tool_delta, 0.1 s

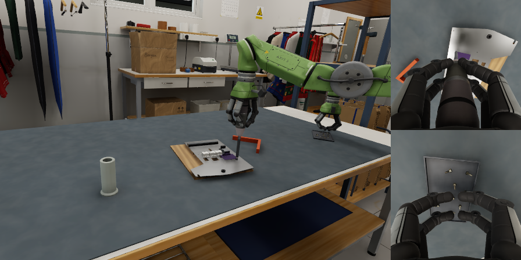R 715 369 1232, -1 100 -4, 97 0 -25, 6, tips 18 -11 131, 18 11 131, -18 11 131, -18 -11 131. L 179 242 842, 0 100 0, -85 0 -53, 7, tips 20 10 144, 18 -12 144, -18 -13 144, -18 15 145. Base. Camera 404, 2 31 95, 100 -6 0

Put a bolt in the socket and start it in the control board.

R500500500500500500501t500500500i500500500m500501501r500500500 L499500485500500500493t498485493i500525487m500525486r500474486 B500500500
